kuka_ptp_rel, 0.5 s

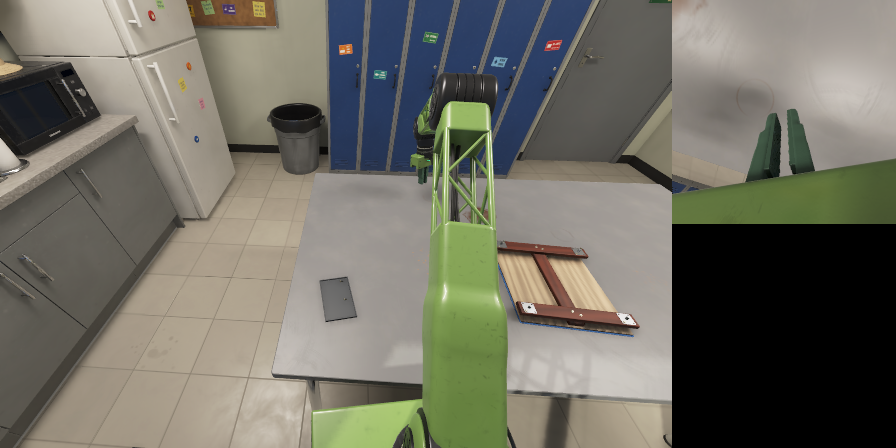R joints 15 57 67 -8 65 144, 990 -282 81, -19 -9 -98, -43 90 0, 11. Torso joints 580. Base. Head -5 42. Camera 24 187 748, 74 -7 -67, -9 -100 0

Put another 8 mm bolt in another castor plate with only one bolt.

PTP_REL {A1 -0.01, A2 0.04, A3 -0.06, A4 0.00, A5 0.03, A6 0.00}
SET_base({forward -6.2, left -38.9, turn_left 15.70})
